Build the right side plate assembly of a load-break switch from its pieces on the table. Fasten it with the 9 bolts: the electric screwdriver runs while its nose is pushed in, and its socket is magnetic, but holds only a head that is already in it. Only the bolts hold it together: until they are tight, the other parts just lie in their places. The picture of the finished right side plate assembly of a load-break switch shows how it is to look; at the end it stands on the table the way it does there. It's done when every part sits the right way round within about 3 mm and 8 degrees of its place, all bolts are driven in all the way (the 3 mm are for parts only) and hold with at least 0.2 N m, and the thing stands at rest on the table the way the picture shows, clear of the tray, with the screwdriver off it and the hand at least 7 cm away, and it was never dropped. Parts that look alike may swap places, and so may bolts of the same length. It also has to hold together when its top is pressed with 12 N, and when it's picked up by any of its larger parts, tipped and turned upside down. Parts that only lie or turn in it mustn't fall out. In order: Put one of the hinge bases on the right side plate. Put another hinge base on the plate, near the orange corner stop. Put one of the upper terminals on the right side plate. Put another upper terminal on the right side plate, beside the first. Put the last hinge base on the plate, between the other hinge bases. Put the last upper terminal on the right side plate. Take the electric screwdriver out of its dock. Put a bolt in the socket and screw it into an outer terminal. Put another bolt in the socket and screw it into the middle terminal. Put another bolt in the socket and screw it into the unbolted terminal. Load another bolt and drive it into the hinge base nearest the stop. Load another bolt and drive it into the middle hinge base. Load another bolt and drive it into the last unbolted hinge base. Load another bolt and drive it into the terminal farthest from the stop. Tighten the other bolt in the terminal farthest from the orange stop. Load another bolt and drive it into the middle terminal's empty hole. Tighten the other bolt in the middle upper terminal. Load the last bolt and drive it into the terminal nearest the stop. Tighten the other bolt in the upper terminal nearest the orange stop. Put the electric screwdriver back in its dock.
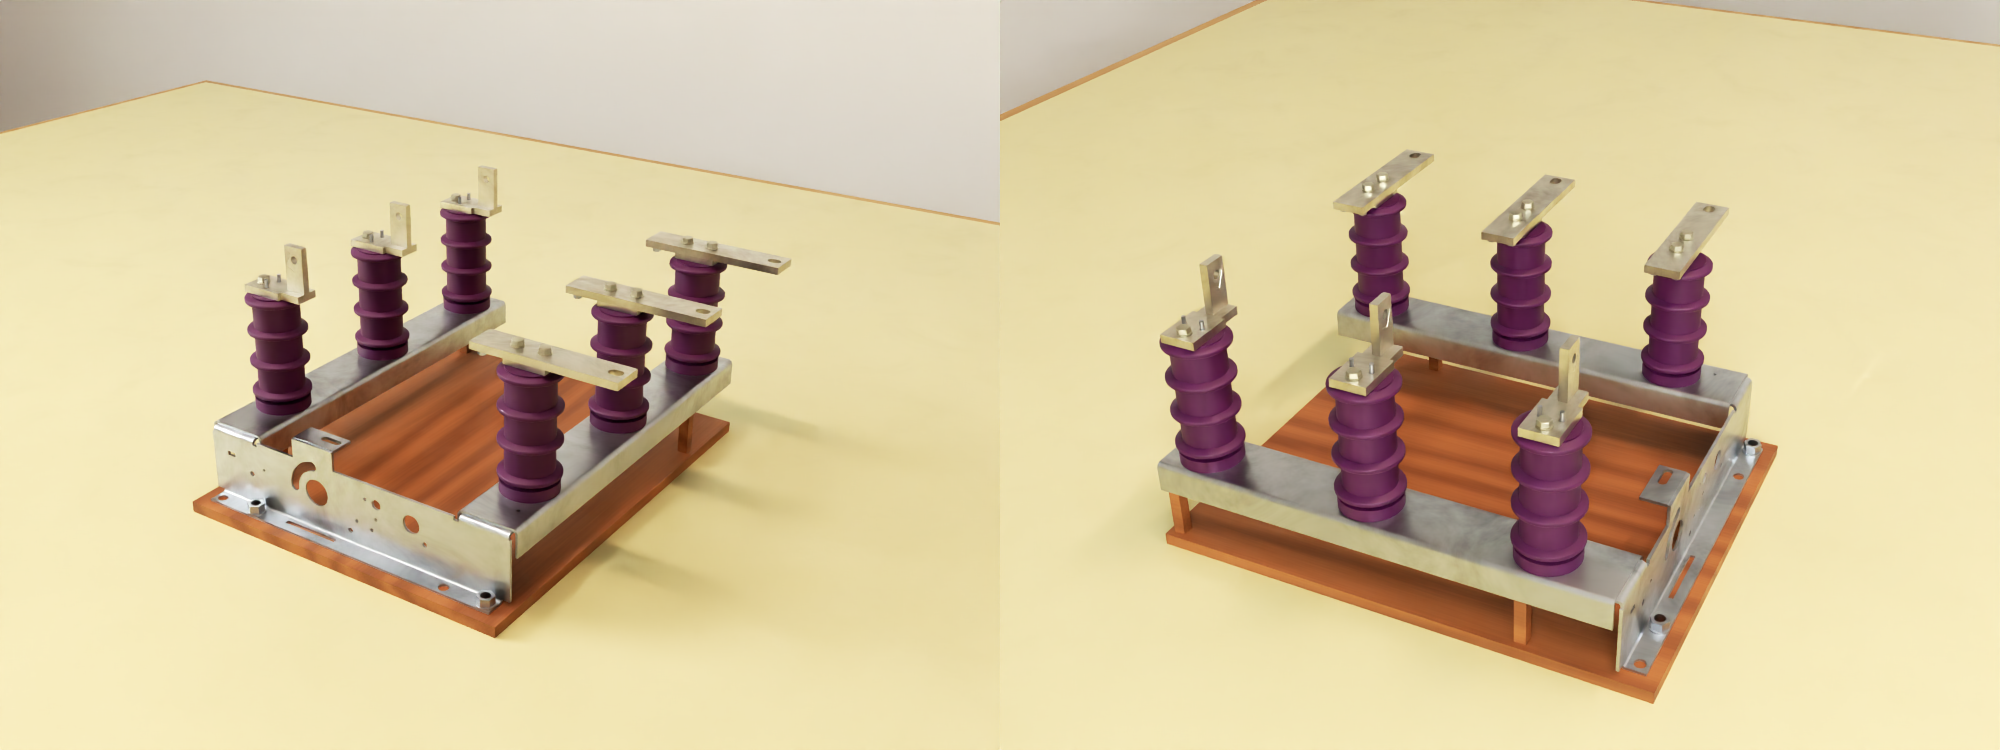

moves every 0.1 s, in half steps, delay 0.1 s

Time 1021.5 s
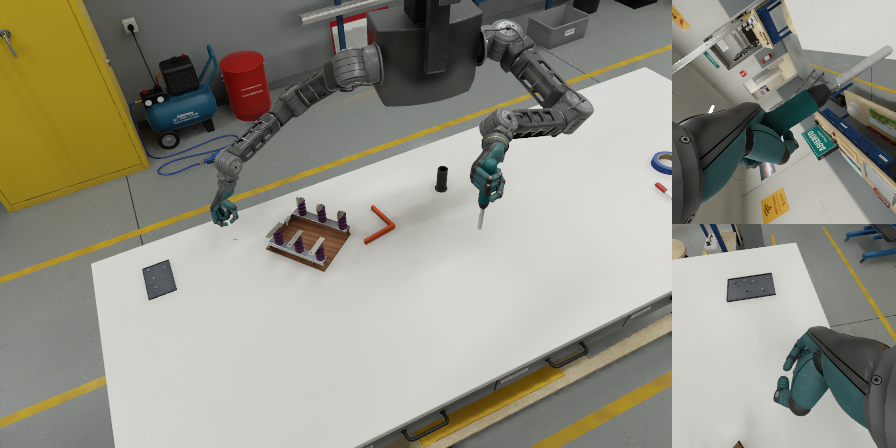C546 R377815562536581455411545508003t518534607i518560608m506543574r490540566e440748651 L577706467534510406594493533000t536438603i520465571m505466571r491469565e652725570

R503516505522528515500 Lr499489490
R508518506520528516500
R510518506517528518500
R508518506514530521500 Lm501489485
R508518506512530522500
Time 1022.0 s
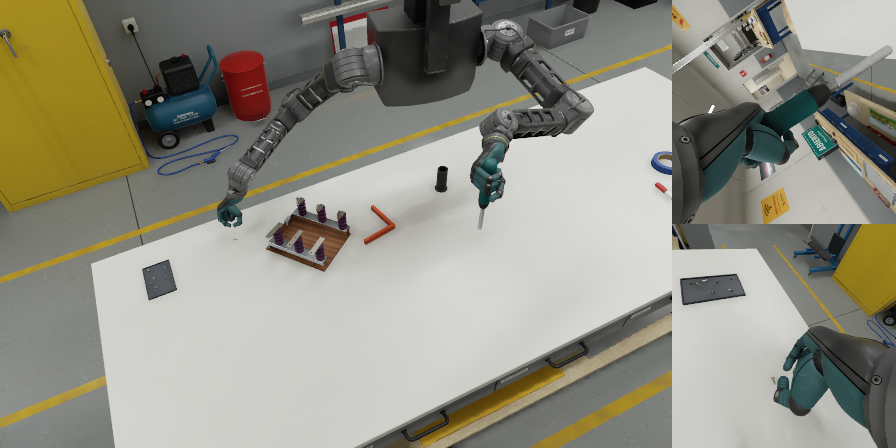C546 R378820564512593464412527539003t518534607i518560608m506543574r490540566e442752649 L577706467534510406594493533000t536438603i520465571m505466571r491469565e652725570

R507518504510528522500
R507518504508524525500
R505516505506522523500 Lr500489490
R505514505505518519500
R504510501503512514500e506510490
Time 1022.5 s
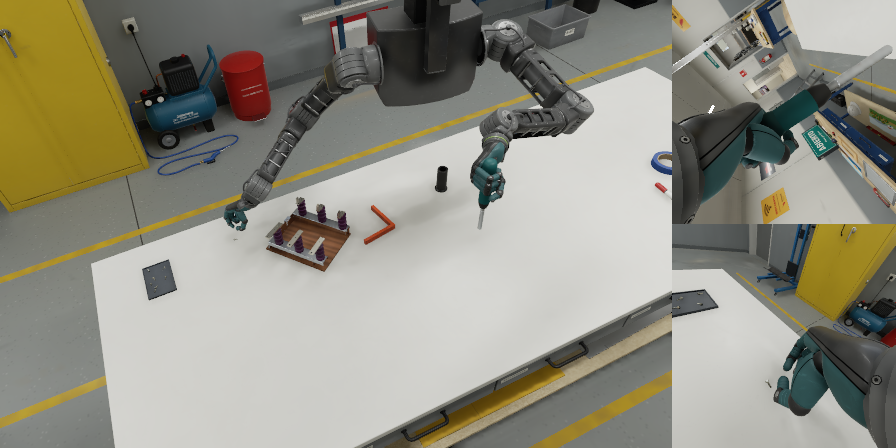C546 R379825566485595472421505560003t518534607i518560608m506543574r490540566e447759644 L577706467534510406594493533000t536438603i520465571m506466571r491469565e652725570

R502504500500508508500
hold
hold
hold
Lm500490485r499489490
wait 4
Lm499490485r498489491
hold
hold
Lr499489490
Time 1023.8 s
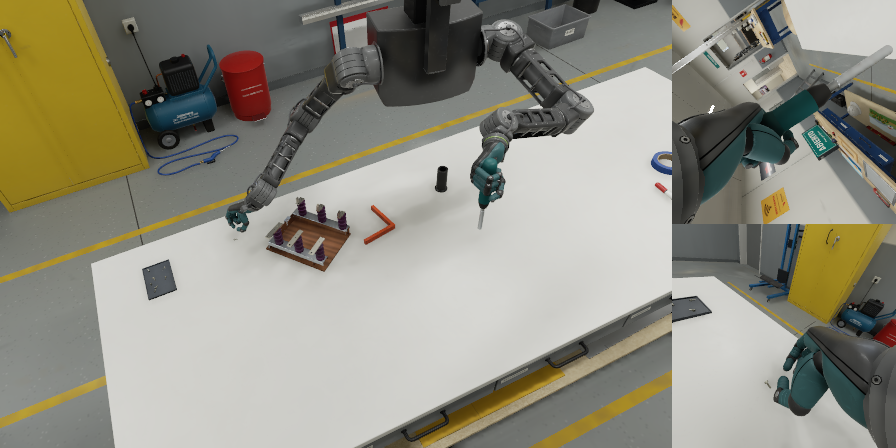C546 R379826566478594473423501564003t518534607i518560608m506543574r490540566e448760643 L577706467534510406594493533000t536438603i520465571m506466571r491469565e652725570

hold
hold
hold
Lm500490485
hold
hold
Lm501490485
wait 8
Lr500489490
hold
hold
Lm500490485r499489490
hold
hold
hold
hold
hold
hold
Lm499490485
hold
hold
Lr498489490
hold
hold
hold
Lm500489485
hold
hold
Lm501489485r499489490
hold
R500506498
R499512494502502500500
R497518486
R493524481500502500500 Lr500489491
